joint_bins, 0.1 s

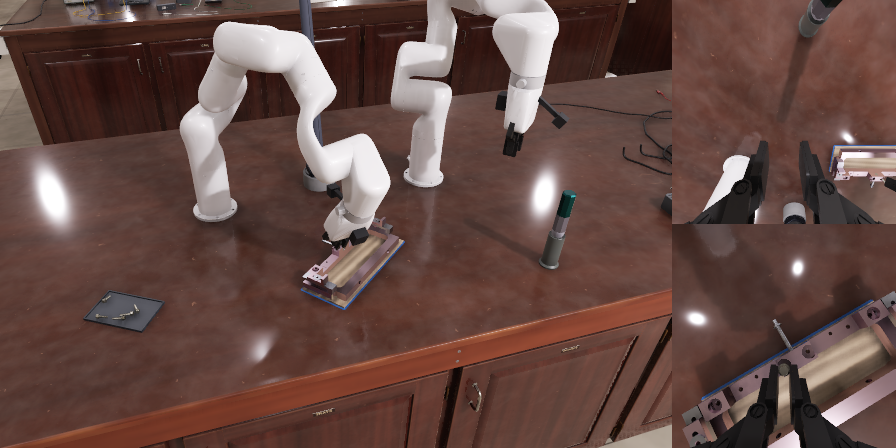R joints 61 31 -32 103 24 80 8, 408 -52 85, -47 -10 -87, -19 98 -2, 11. L joints 32 -35 -34 135 -19 75 -132, 390 395 270, 0 0 -100, 65 -76 0, 30. Camera 1365 -339 839, -78 23 -58, 28 96 0

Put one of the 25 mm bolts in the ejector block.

128 129 128 128 128 127 128 0 128 128 128 128 128 128 128 87
